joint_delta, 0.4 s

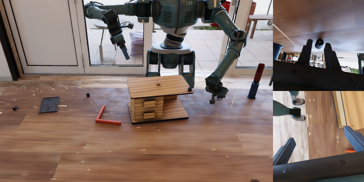R joints 93 75 -87 107 -67 86 -68, 400 -305 277, -6 37 -93, 98 18 0, 110. L joints 71 20 -111 59 -90 101 4, 417 244 21, -52 43 -74, -63 -77 0, 27. Torso joints 423. Base. Camera 1563 -218 753, -85 -2 -53, -3 100 0

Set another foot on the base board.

L492497498496497493501500 B500500500
